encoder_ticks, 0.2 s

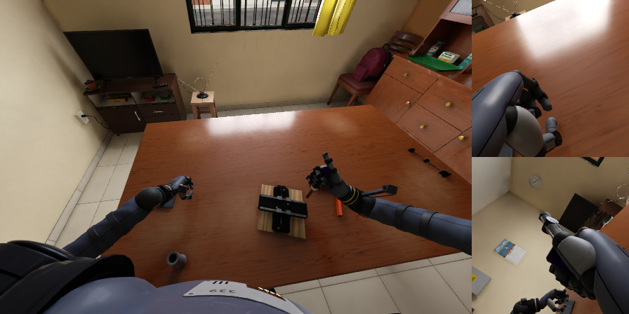R joints 64 63 -111 93 38 66 119, 435 -176 270, -33 90 27, 94 31 12, 0, tips 68 95 78, 21 33 76, 6 29 64, -11 26 58, -27 35 69. L joints -18 45 -12 123 19 -50 59, 417 254 68, 12 -35 -93, -97 -26 -2, 3, tips 17 -34 106, 18 -60 108, 6 -44 74, -10 -40 66, -22 -39 60. Torso joints 746. Base. Head 9 50. Camera 126 12 693, 63 10 -77, 16 -99 0
2775,2760,784,3102,2483,2803,3402,0,68,95,78,21,33,76,6,29,64,-11,26,58,-27,35,69,1847,2562,1913,3451,2259,1476,2724,3,17,-34,106,18,-60,108,6,-44,74,-10,-40,66,-22,-39,60,746,0,0,2048,2154,2617

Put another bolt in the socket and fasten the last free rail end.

2776,2761,783,3103,2481,2801,3402,0,64,95,79,21,33,70,5,31,59,-11,29,54,-27,36,66,1798,2597,1960,3426,2249,1499,2745,3,17,-34,106,18,-59,108,6,-44,74,-10,-40,66,-22,-39,60,747,0,0,2048,2153,2617
